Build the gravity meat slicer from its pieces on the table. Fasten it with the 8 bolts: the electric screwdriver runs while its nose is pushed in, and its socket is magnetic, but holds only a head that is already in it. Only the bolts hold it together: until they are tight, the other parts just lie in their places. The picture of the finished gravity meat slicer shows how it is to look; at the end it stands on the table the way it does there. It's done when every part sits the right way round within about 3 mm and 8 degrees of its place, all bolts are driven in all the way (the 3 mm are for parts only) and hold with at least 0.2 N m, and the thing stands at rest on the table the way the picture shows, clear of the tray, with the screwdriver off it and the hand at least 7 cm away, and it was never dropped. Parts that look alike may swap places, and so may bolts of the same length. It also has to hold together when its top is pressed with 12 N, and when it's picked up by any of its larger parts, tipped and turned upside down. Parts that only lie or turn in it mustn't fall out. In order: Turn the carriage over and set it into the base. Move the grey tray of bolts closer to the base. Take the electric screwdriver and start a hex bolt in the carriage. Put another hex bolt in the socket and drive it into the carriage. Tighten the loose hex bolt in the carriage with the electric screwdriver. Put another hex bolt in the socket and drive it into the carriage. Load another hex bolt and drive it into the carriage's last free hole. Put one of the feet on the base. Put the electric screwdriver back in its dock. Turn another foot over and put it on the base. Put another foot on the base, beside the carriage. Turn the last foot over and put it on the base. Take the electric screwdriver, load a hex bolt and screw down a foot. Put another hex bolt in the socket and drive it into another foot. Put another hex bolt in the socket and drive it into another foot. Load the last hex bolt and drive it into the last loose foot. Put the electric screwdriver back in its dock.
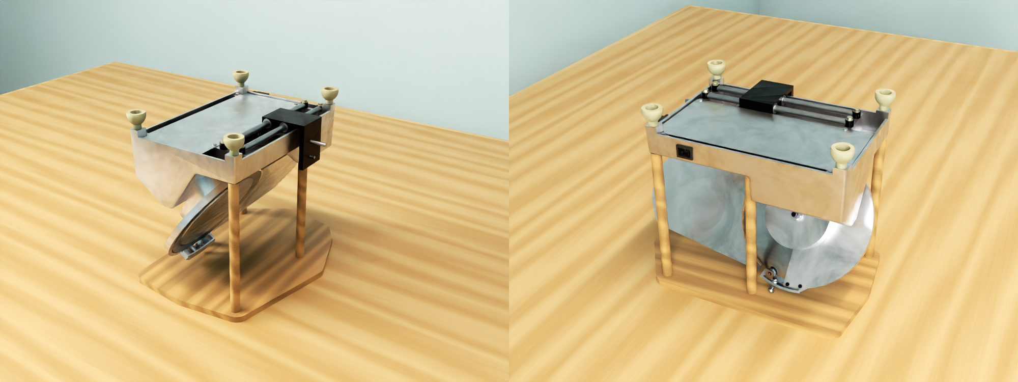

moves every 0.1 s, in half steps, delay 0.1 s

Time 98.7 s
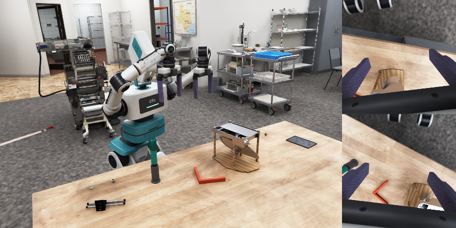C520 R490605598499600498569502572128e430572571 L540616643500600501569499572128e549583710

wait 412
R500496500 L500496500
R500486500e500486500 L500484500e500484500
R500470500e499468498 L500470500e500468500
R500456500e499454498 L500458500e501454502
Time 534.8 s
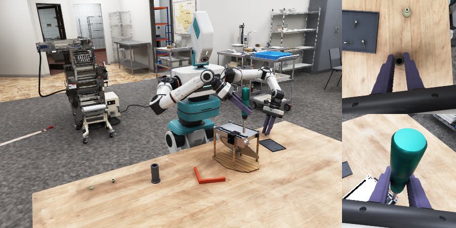C520 R587611550573564478471500404030e476608581 L643689652468593480446499584019e664606738

hold
hold
hold
hold
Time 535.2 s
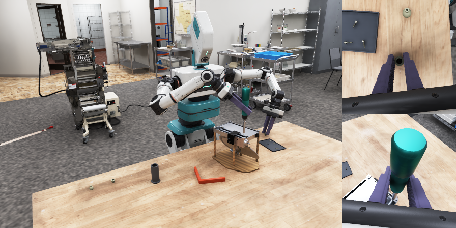C520 R587611550573564478471500404030e476608581 L643689652468593480446499584019e664606738

hold
hold
hold
hold
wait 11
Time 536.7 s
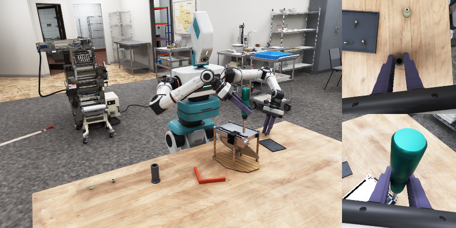C520 R587611550573564478471500404030e476608581 L643689652468593480446499584019e664606738

hold
hold
hold
hold
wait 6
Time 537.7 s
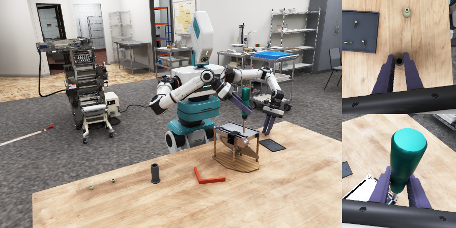C520 R587611550573564478471500404030e476608581 L643689652468593480446499584019e664606738

hold
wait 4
R500502500
R501506502
R501508502
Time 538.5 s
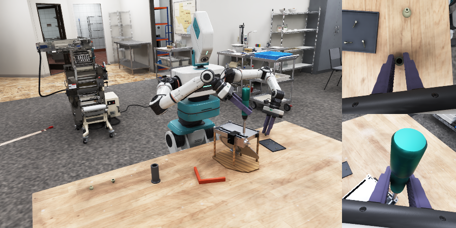C520 R587611550573564478471500404030e476608581 L643689652468593480446499584019e664606738

R500508500
R500508500
R498506501
R498506501
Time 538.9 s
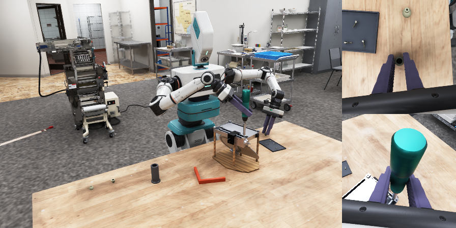C520 R588613550573564478471500404030e475609581 L643689652468593480446499584019e664606738

R498504501
R501504502
R501506502
R500498500500500500500
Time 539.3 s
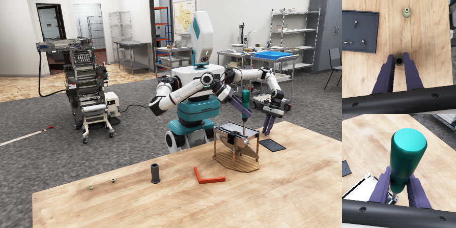C520 R587614550573564478471500404030e475609581 L643689652468593480446499584019e664606738

R500498500
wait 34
R501496502
hold
hold
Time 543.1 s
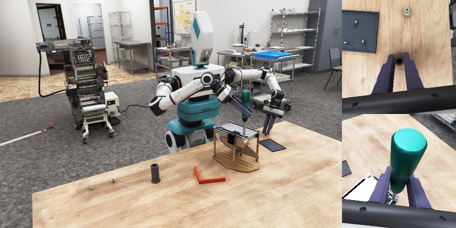C520 R588614550573564478471500404030e475609581 L643689652468593480446499584019e664606738

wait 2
R498500501
R498504501
R498504501
R500504500
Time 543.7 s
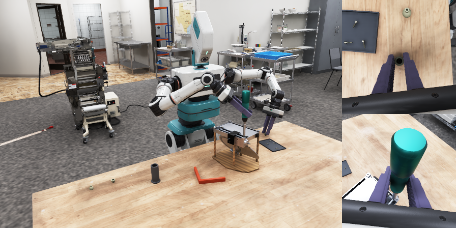C520 R588615551573564478471500404030e475610581 L643689652468593480446499584019e664606738

R500504500
R500504500
R500504500
R500504500
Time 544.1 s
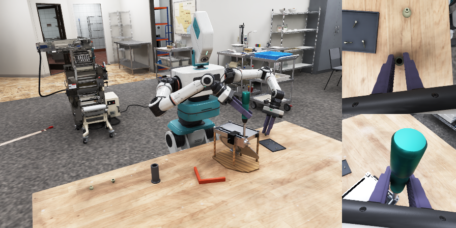C520 R588616551573564478471500404030e474610581 L643689652468593480446499584019e664606738

R500506500
R500508500
hold
R500498500
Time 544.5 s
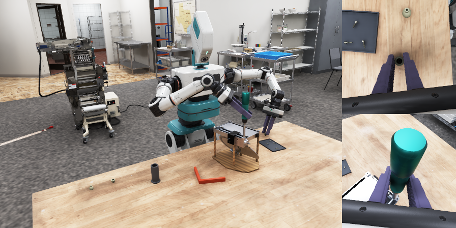C520 R587616551574564477471500404030e474611581 L643689652468593480446499584019e664606738

hold
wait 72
R498500501
R499500498
R501500497
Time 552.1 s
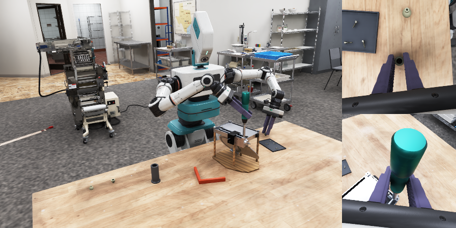C520 R587616551574564477471500404030e474610581 L643689652468593480446499584019e664606738

hold
R501502502
hold
R499502498
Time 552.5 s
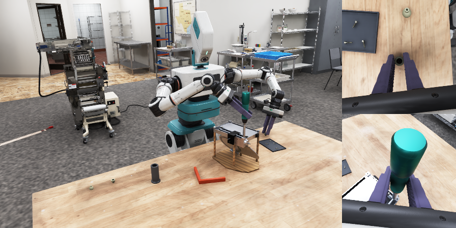C520 R588616550573564478471500404030e474610581 L643689652468593480446499584019e664606738

R501502497
R503502498
R503502501
R498502501
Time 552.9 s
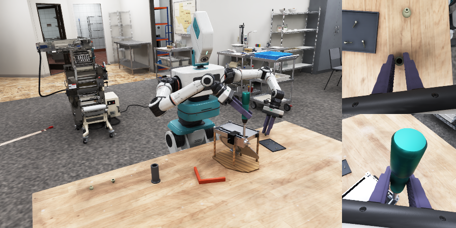C520 R588616550573564478471500404030e475610581 L643689652468593480446499584019e664606738

R497502499
R501502497
hold
hold
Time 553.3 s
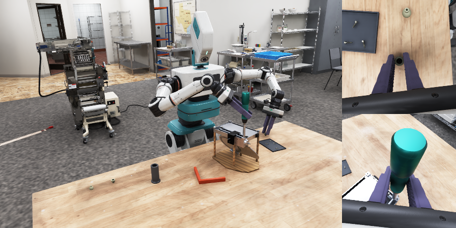C520 R587616550574564478471500404030e474611581 L643689652468593480446499584019e664606738

hold
hold
hold
hold
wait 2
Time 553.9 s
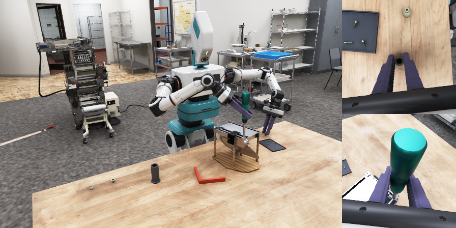C520 R588616550573564478471500404030e474610581 L643689652468593480446499584019e664606738

hold
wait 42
R502504499
R502508499
R502508499
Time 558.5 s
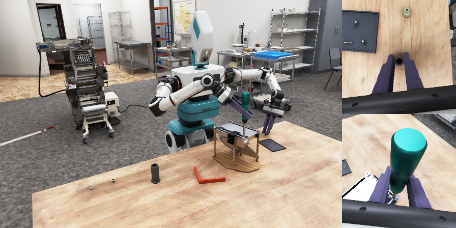C520 R588616550573564478471500404030e474610581 L643689652468593480446499584019e664606738

R503508498
R503510498
hold
hold
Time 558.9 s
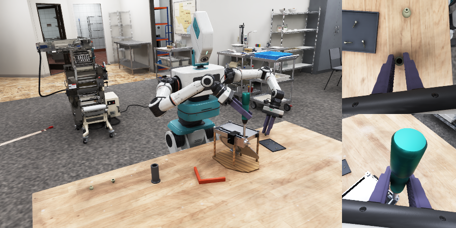C520 R588617550573564478471500404030e474611581 L643689653468593480446499584019e664606738

hold
hold
hold
hold
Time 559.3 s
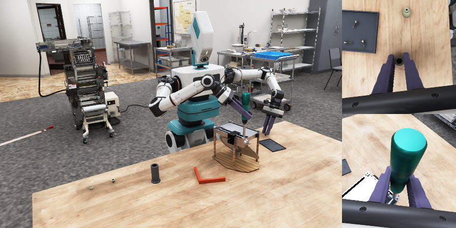C520 R588617550573564478471500404030e474611581 L643689653468593480446499584019e664606738

R503510498
hold
R503510498
R503510498
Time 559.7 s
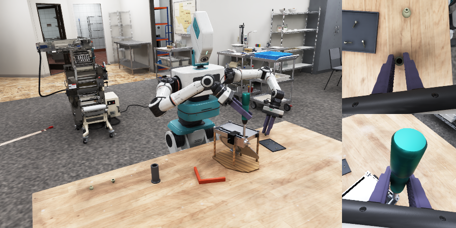C520 R588617550573564478471500404030e474611581 L643689653468593480446499584019e664606738

hold
R503512498
hold
hold
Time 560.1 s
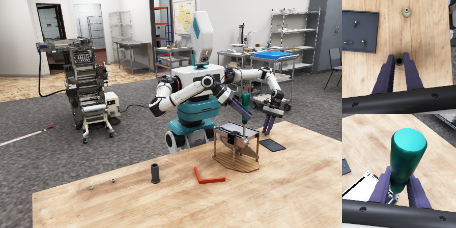C520 R588617551573564478471500404030e474611581 L643689653468593480446499584019e664606738

hold
R503512498
hold
hold
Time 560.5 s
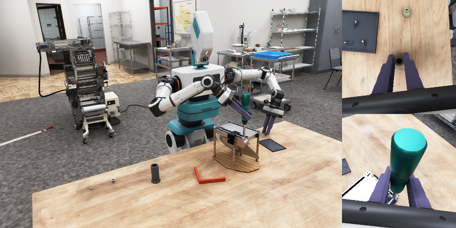C520 R588617551573564478471500404030e474611581 L643689653468593480446499584019e664606738

hold
R503512498
hold
hold
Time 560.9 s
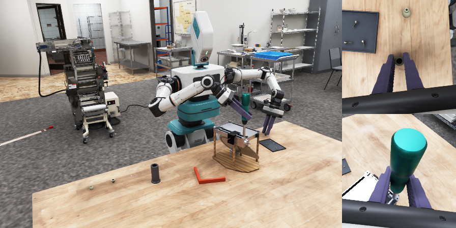C520 R588618551573564478471500404030e474611581 L643689653468593480446499584019e664606738

R503512498
hold
hold
R503512498
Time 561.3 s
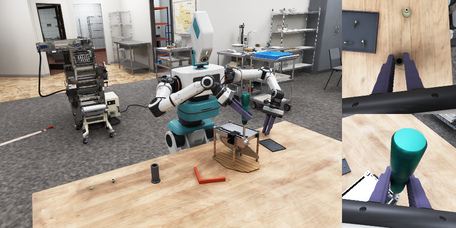C520 R588618551573564478471500404030e474611581 L643689653468593480446499584019e664606738

hold
hold
hold
R503512498
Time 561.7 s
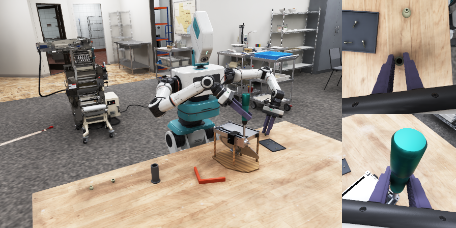C520 R588618551573564478471500404030e474611581 L643689653468593480446499584019e664606738

hold
hold
hold
R503512498
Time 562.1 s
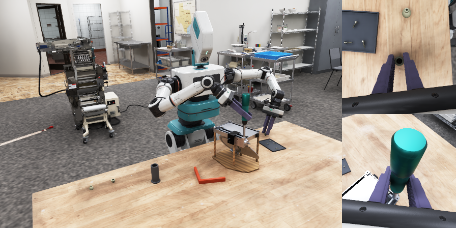C520 R588618551573564478471500404030e474611581 L643689653468593480446499584019e664606738

hold
hold
hold
R503512498
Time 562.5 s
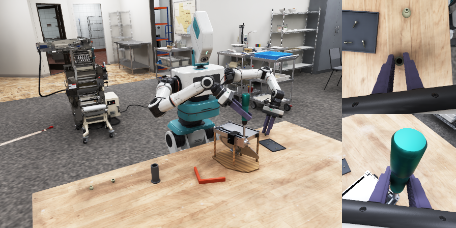C520 R588618551573564478471500404030e474612581 L643689653468593480446499584019e664606738

hold
hold
hold
hold
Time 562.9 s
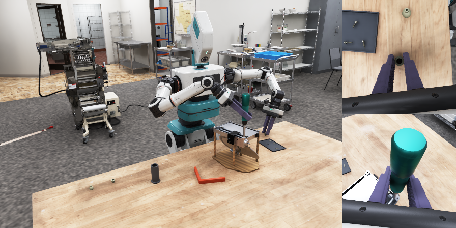C520 R588618551573564478471500404030e474612581 L643689653468593480446499584019e664606738

hold
hold
hold
hold
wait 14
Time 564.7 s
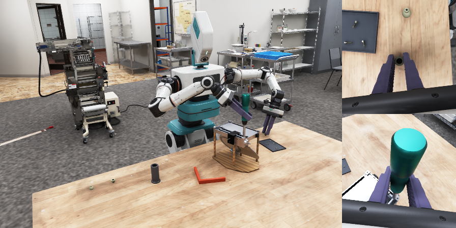C520 R588618551573564478471500404030e474612581 L643689653468593480446499584019e664606738

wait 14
R502510496
R502506496
R502500496
R502492496
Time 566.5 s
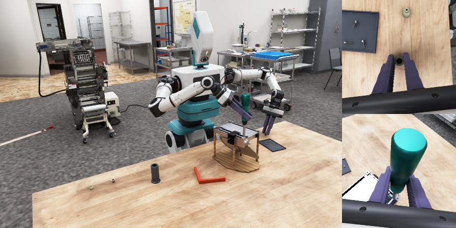C520 R588618551573564478471500404030e474612581 L643689653468593480446499584019e664606738

R502484499
R503476501
R505462504
R510460508
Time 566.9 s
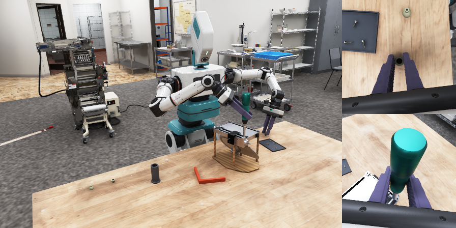C520 R588616550573565478471501404030e475610581 L643689652468593480446499584019e664606738

R512474512
R513484513
R513490513
R510494508
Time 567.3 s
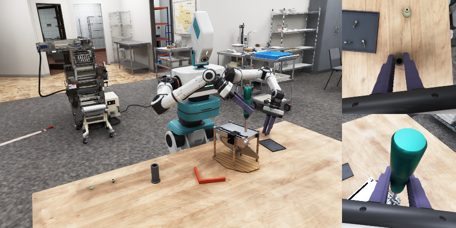C520 R590610552573564478471500404030e478607580 L643689652468593480446499584019e664606738

R505498504
hold
hold
hold
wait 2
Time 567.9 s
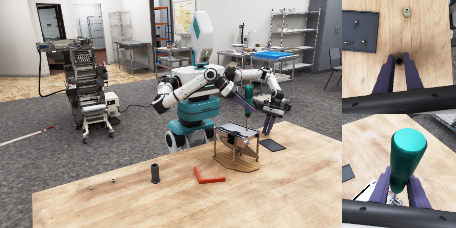C520 R592610554574564478471500404030e479607580 L643689652468593480446499584019e664606738

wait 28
R498500501
R499504503
R499508503
R498510501
R498508501
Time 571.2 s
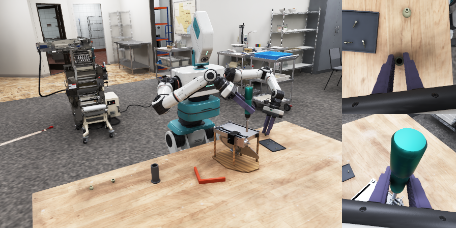C520 R592611554574564478471500404030e479608580 L643689652468593480446499584019e664606738

R500508500
R500508500
R498510501
R498510501
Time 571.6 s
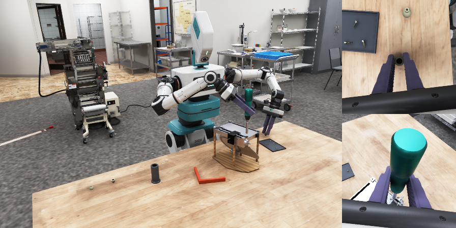C520 R592613554574564478471500404030e478609580 L643689652468593480446499584019e664606738

R500508500
R500506500
R501504502
R500504500
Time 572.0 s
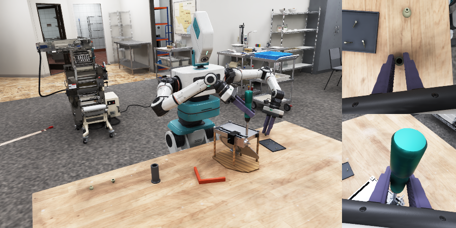C520 R592616554574564478471500404030e477610581 L643689652468593480446499584019e664606738

R500504500
R498506501
R498506501
R500498500
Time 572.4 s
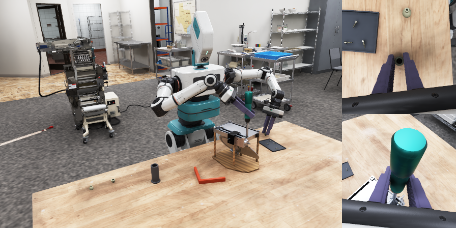C520 R592617554574563477471500404030e477611581 L643689652468593480446499584019e664606738

R500498500
hold
hold
hold
hold
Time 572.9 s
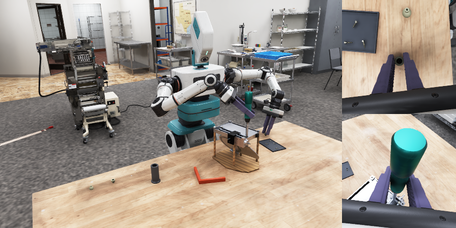C520 R592617554573564478471500404030e477611581 L643689652468593480446499584019e664606738

hold
hold
R500502500
R500508500
R498512501
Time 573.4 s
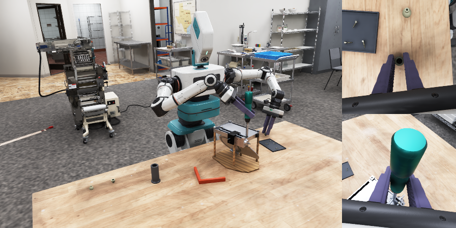C520 R592617554574564477471500404030e477611581 L643689652468593480446499584019e664606738

R500516500
hold
R500514500
R503514501
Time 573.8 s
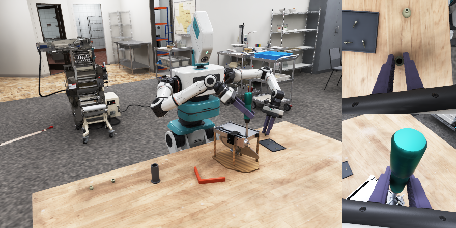C520 R591617554574564477471500404030e477611581 L643689652468593480446499584019e664606738

hold
R504514500
hold
R500516500
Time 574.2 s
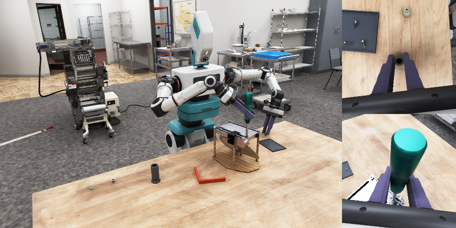C520 R592618554574564477471500404030e477611581 L643689653468593480446499584019e664606738

hold
hold
hold
hold
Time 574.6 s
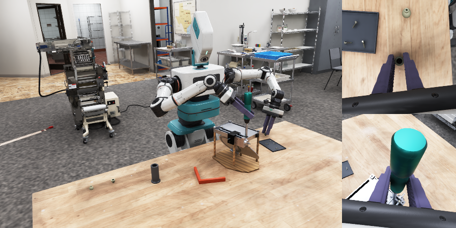C520 R591618554574564477471500404030e477611581 L643689653468593480446499584019e664606738

hold
R502514499
R502512499
hold
